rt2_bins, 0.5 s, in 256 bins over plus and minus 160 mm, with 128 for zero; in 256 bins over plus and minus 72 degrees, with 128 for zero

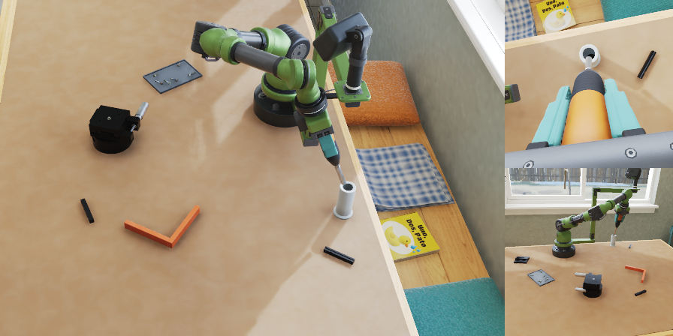R -18 410 236, -37 -1 -93, 0 100 0, 36. Camera 364 1585 1354, -13 -70 -70, -99 14 4

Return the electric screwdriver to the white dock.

0 121 128 128 128 128 128 185
